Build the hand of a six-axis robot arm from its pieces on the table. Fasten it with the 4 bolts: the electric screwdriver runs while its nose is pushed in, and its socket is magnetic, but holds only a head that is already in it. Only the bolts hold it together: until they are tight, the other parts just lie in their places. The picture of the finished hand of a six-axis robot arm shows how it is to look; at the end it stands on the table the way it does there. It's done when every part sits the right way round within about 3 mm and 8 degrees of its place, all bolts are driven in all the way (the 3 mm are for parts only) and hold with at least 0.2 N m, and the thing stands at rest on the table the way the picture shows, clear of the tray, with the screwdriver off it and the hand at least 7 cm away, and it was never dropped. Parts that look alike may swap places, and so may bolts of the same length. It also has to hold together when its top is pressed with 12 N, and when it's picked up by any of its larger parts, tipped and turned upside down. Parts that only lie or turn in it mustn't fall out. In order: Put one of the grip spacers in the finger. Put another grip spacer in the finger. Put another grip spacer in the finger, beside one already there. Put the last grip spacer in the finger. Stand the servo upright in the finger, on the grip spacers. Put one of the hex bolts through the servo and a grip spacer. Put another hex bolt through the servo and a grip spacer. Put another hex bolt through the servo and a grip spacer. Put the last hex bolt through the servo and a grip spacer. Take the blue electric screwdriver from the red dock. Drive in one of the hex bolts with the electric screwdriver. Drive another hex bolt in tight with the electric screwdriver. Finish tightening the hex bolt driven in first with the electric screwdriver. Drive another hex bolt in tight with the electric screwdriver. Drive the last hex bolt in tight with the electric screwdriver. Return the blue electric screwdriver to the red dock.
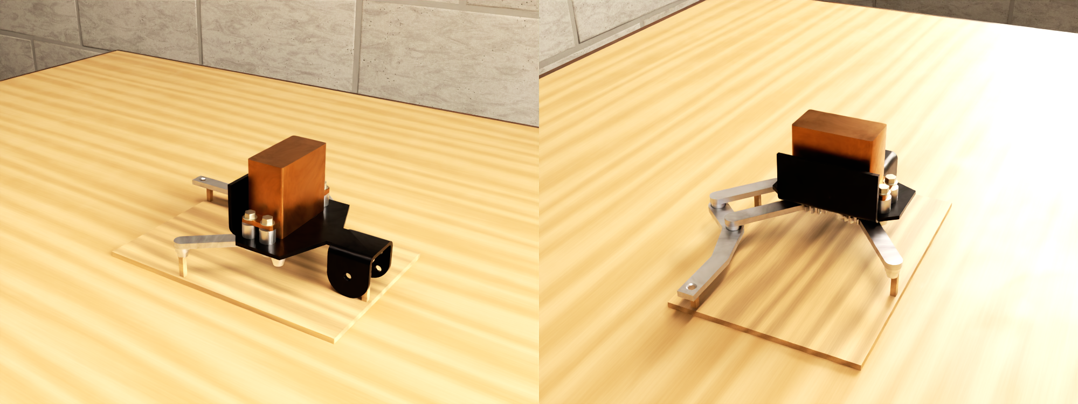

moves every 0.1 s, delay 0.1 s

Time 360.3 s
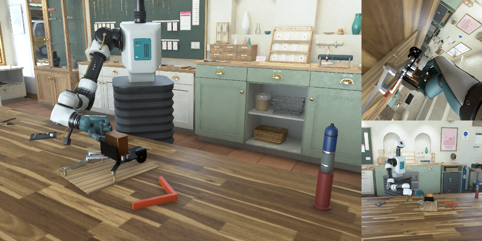C515 R436591520558522422578511561000t518539606i519554607m506545563r490543556l478542551e385573621

R499499498502500497500
R500500499501500498500
R500499500501500499500
R501500501
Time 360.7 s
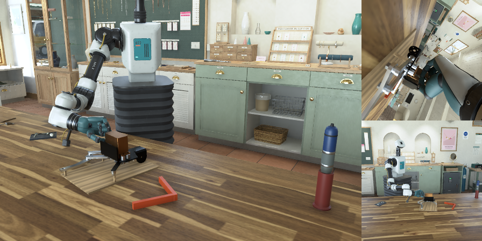C515 R436592519559522423578506562000t518540606i519554607m506545563r490543556l478542551e385572619

R501500501
hold
R501499502i500496498
hold
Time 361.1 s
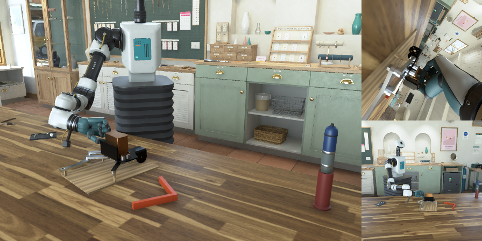C515 R436592519559523423578506562000t518540605i519554607m506545563r490543556l478542551e386572619

R500499502t501505498
hold
Ri501496498
R501498502
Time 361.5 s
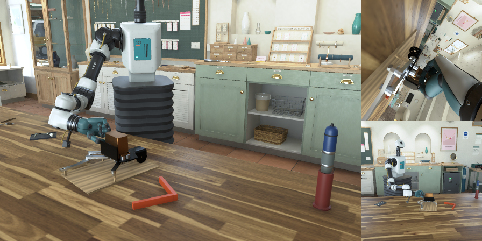C515 R436593519559523423578506562000t518541606i519553607m506545563r490543556l478542551e385572620

Rt501505497
hold
hold
hold
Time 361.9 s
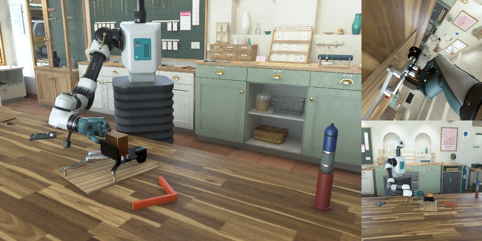C515 R436593519559523423578506562000t518540606i519553607m506545563r490543556l478542551e385572620

hold
Rt500503499i500498499
Rt500501500i500499500
Rt500498500i500502500
Rt500497500i500503500
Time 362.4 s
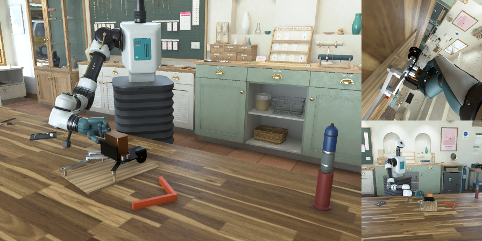C515 R436593519559523423578506562000t518540606i519553607m506545563r490543556l478542551e385572620

hold
hold
Rt500497500i500503500
Ri500502500
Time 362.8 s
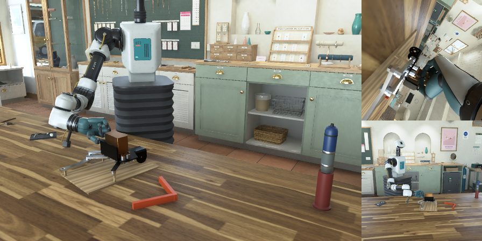C515 R436593519559523423578506562000t518537606i519556607m506545563r490543556l478542551e385572620

hold
hold
Rt500497500i499503500m500499505r500498504l501498503
R500497502m500499506r500499505l500499504
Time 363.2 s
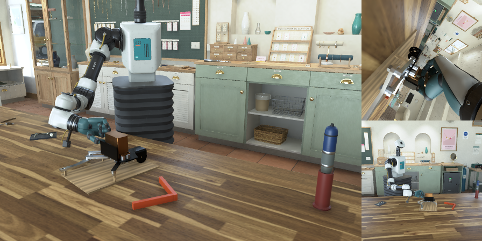C515 R436593519559523423578506562001t518535606i519558607m506544563r490542556l478542552e385572620

R499496504i499503501m500500506r500500506l500499504
R498496505m500500506r500499506l500499505
R496496507m500500506
R494495509m500499504r500499504l501499503
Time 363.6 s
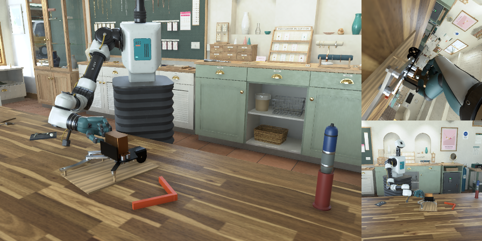C515 R435592521559523423578506562005t518533606i518561608m506543572r490541564l478540558e384573621

R492490511m500500502
R492483510m500500501l500499501
R492477510
R493471509
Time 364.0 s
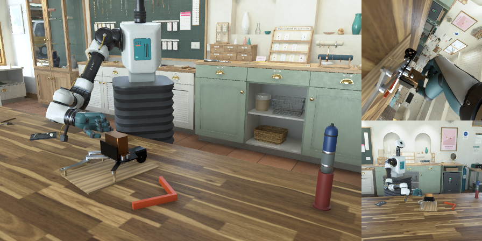C515 R431586525559523423579506562005t518533606i518561608m506543574r490541566l479539559e377573625

R495471507
R497475505
R499482503
R500489502
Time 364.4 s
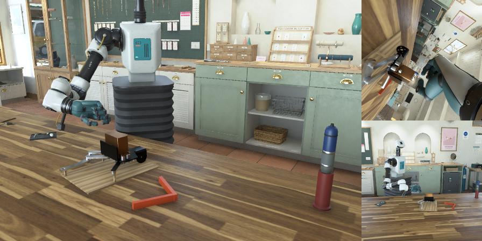C515 R429576527559523423578506562005t518533606i518561608m506543574r490541566l479539559e372571626

R500494501
R501496501
hold
hold
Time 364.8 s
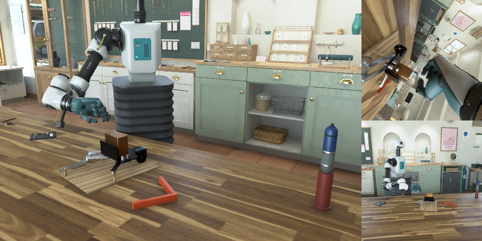C515 R429575527559523423578506562005t518533606i518561608m506543574r490541566l479539559e372571626

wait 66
R500499502
R495500507503501502500
R488501512507501504500
R482502519511501507500
R478503524514502509500
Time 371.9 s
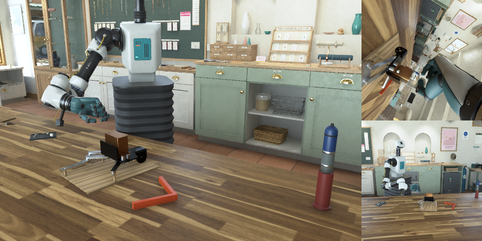C515 R426576530557530424579505561005t518533606i518561608m506543574r490541566l479539559e367570628

R475503525515502509500
R473503525516502509500
R473503525516502510500
R474502526516502510500
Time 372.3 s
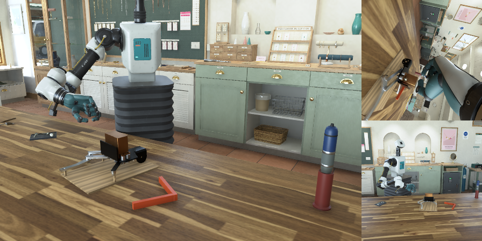C515 R414579540549554431580502559005t518533606i518561608m506543574r490541566l479539559e354563633

R474501526516502510500
R473501526516502510500
R474501526516502510500
R476503527516502510500
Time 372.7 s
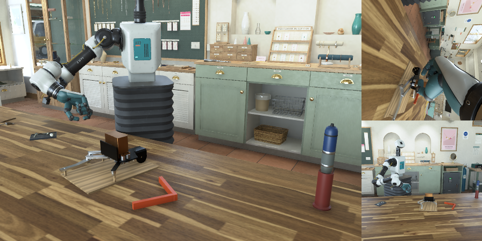C515 R402581551538575445582501557005t518533606i518561608m506543574r490541566l479539559e344553637

R478505526516502510500
R477506526517503510500
R476506526517503510500
R474505525516502510500
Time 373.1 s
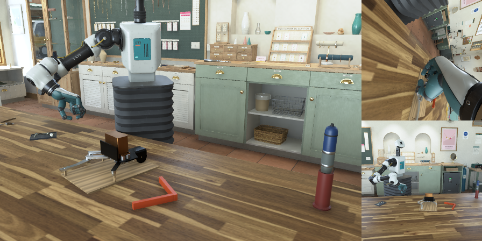C515 R391584563524590464584499554005t518533606i518561608m506543574r490541566l479539559e337545640

R474506524516502509500
R474507524516502509500
R473507525516502510500
R473507525516502510500
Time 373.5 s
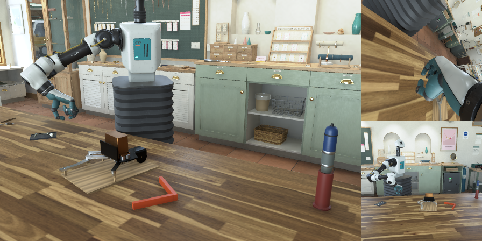C515 R379588574510598485586499551005t518533606i518561608m506543574r490541566l479539559e334540642

R476506523515502509500
R480505522514502508500
R486502516511501507500
R491501510507501505500
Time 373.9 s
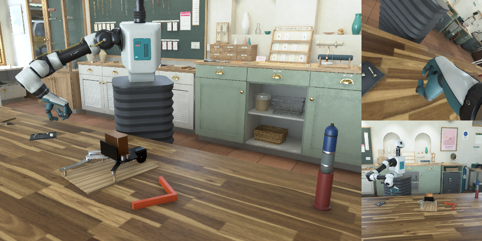C515 R369591584498600505588499548005t518533606i518561608m506543574r490541566l479539559e333538643

R496500505
R498499502501500501500
hold
hold
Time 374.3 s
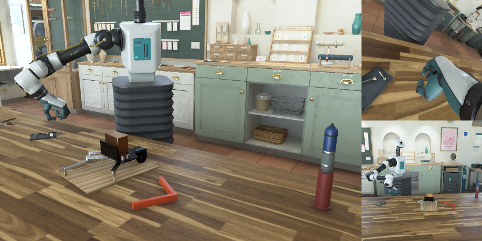C515 R367591586495599510588500548005t518533606i518561608m506543574r490541566l479539559e333539643

hold
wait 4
B499499501
B496497504
B492495509
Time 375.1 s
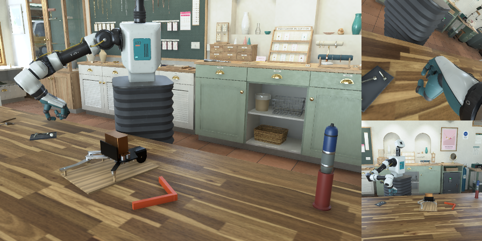C515 R367591585495599510588500548005t518533606i518561608m506543574r490541566l479539559e333539643

B487491514
B483488518
R500498502 B478484522
B475482527
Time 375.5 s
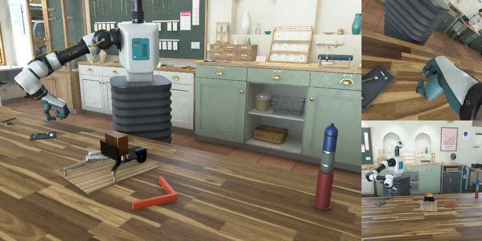C515 R366592587494599510585500552005t518533606i518561608m506543574r490541566l479539559e328539642

B471479531
B468477535
B465474537
B463473539
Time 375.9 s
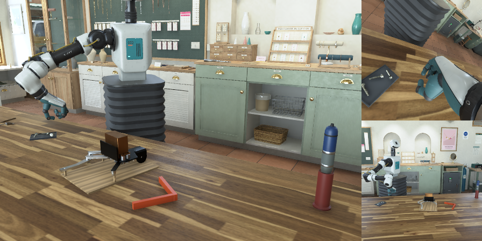C515 R363591590493599509580500560005t518533606i518561608m506543574r490541566l479539559e321539641

B461471542
B460470543
B459469544
B459470544
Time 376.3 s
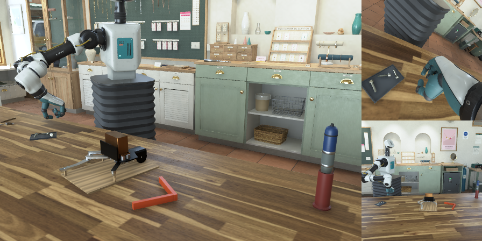C515 R359591593492599508572500569005t518533606i518561608m506543574r490541566l479539559e311539639

B459470544
B460470543
B462471542
B464473539
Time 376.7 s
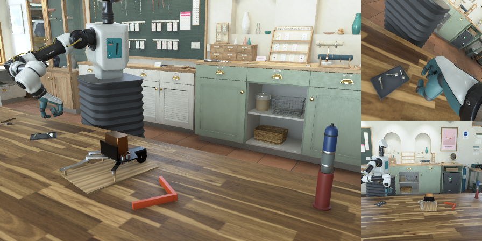C515 R355591596491599507563500578005t518533606i518561608m506543574r490541566l479539559e301539635

B466475537
B469477534
B472480531
B475483526
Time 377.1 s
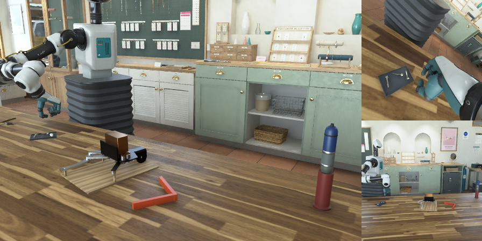C515 R352591598491599506554500584005t518533606i518561608m506543574r490541566l479539559e294539631

B479485522
B484488517
B488491513
B493495508
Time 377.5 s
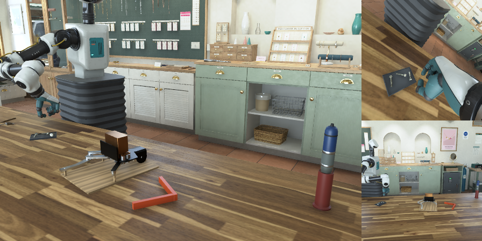C515 R349591599490599505549500587005t518533606i518561608m506543574r490541566l479539559e291539629

hold
hold
hold
hold
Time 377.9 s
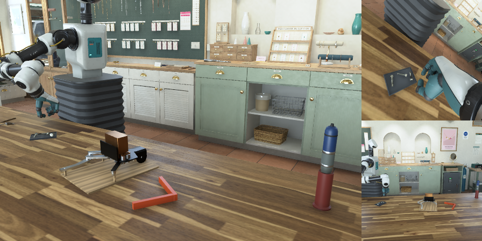C515 R350591599490599505548500588005t518533606i518561608m506543574r490541566l479539559e290539629

hold
hold
hold
hold
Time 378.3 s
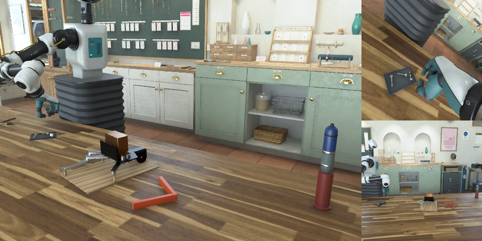C515 R349591599490599505548500588005t518533606i518561608m506543574r490541566l479539559e290539629

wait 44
Rt500498502i499503503
Rt500490511i497513513
Rt500477518i496530517
Rt499465515i497534512
Rt499468507i500528503
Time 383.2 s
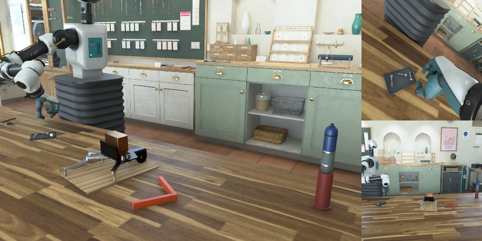C515 R349591599490599505548500588031t518517621i514583624m506543574r490541566l479539559e290539629

Rt498477500
Rt498488498i501508498
Rt498495499
hold
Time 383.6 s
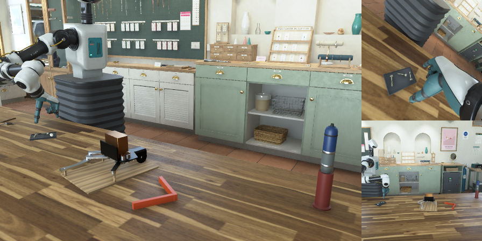C515 R349591599490599505548500588070t516489623i515604624m506543574r490541566l479539559e290539629

hold
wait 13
R501499501500501500500
R502500499498504502500
R503503497497507504500
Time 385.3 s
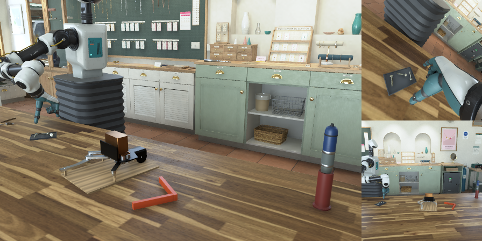C515 R350592599490599505549500587072t515488623i515606623m506543574r490541566l479539559e290539629

R504506496496511506500
R505508494495514508500
R506508493494516509500
R508508493494517508500
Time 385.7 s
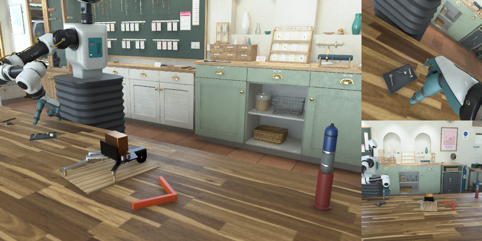C515 R351595596481598502563511577072t515488623i515606623m506543574r490541566l479539559e292544630

R507507493493517508500
R507506493493517507500
R508505494494517507500
R508505494494517506500
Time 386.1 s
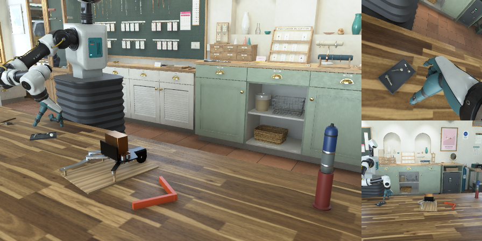C515 R353598593470595499578525558072t515488623i515606623m506543574r490541566l479539559e295550632

R509505494494517505500
R509504494494518505500
R510504494494518504500
R510503494494518503500
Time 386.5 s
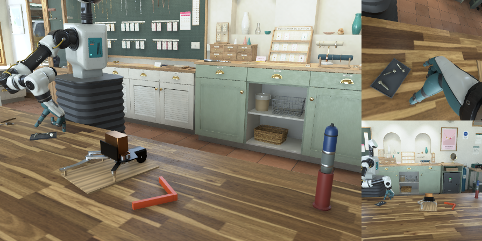C515 R357601590462593501587535533072t515488623i515606623m506543574r490541566l479539559e300557634

R510502494494518503500
R510502495494518503500
R511501495494519502500
R512499495494519501500
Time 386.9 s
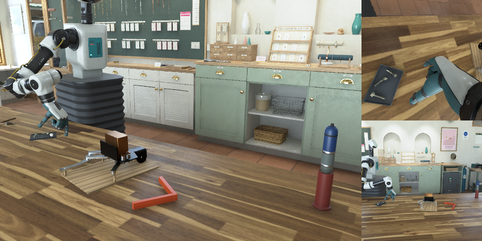C515 R361602587459591504591541506072t515488623i515606623m506543574r490541566l479539559e304563637

R512498496494518500500
R511498497494518500500
R511498496494518500500
R511498496495518499500
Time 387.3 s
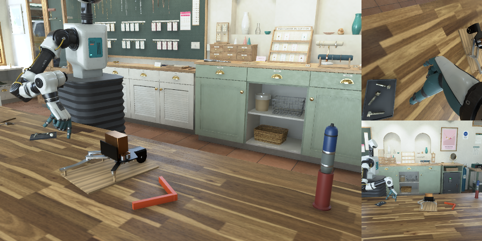C515 R365602585461592507589540478072t515488623i515606623m506543574r490541566l479539559e310568640

R510497496495519498500
R510496496494519498500
R510495496494518498500
R510495497495518497500
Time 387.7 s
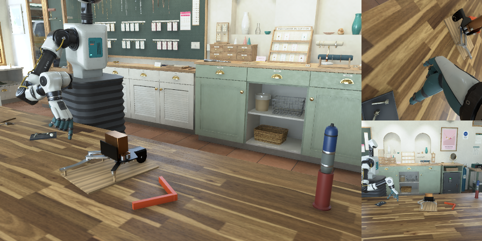C515 R370602583466593511580535451072t515488623i515606623m506543574r490541566l479539559e315572643

R510494497495518497500
R510494497494518497500t500504501i500496502
R510492498494518496500
R509492498494518495500t500506501i500491502
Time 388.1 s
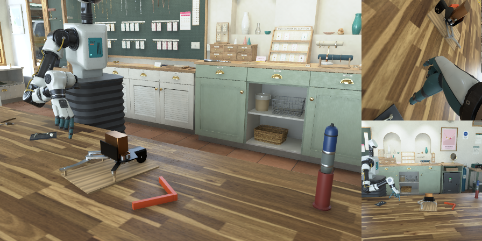C515 R374600581473596512565527429070t515489623i515605624m506543574r490541566l479539559e321576646

R508491497495518495500t500506501
R508491497495518495500t500512500i500488500
R508490497494518495500t500510500i500491500
R508490496494517494500i500491500
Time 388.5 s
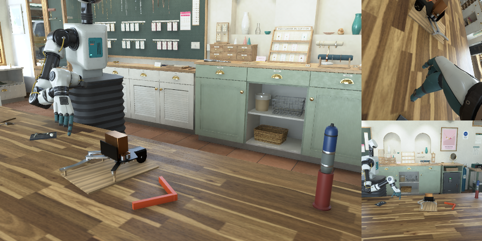C515 R378597580484598510546516413053t515500626i515592626m506543574r490541566l479539559e326579650

R509489497494517494500t500505499i500488500
R508489498494517494500t500511500i500489500
R508490499495516494500t500512500i500489500
R507491499495514495500t500510500i500488500
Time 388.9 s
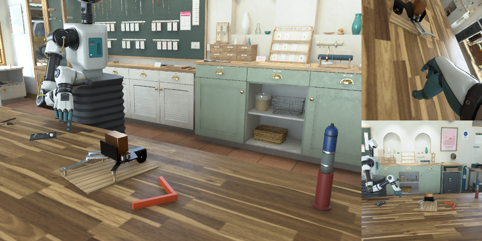C515 R382593578495600504523505403036t515510625i515579626m506543574r490541566l479539559e333582653

R505493499496511496500t500509500i500489500
R503495500498507497500t500509500i500494500
R501497501499503499500t500510500i500496500
R500498501t500503499i500493499
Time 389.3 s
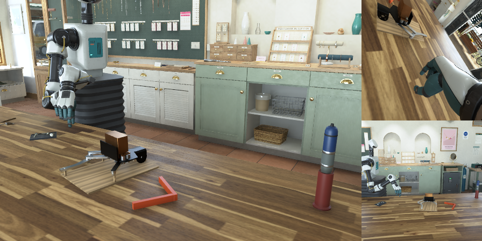C515 R384591577501600500510500400020t515521625i515568626m506543574r490541566l479539559e337583655

Rt501514496i502482495m500500498r500500498l500501498
Rt502524492i504473490m500500497r500500497l501500497
Rt502521494i504481493m500500497l501501497
Rt499493503i498515504m500500502r500500502l500500502
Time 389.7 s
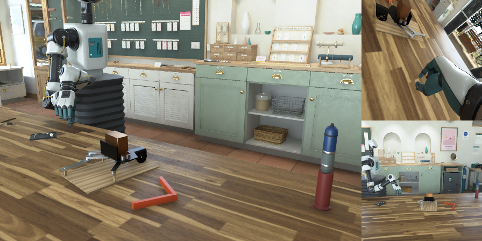C515 R384591577501600500509500400000t516538621i518549620m506543572r490541564l479539557e337583655

Rm500500502r500500502l500500502
Rm500500503
Rr500500501l500500501 B496502494
B488508480
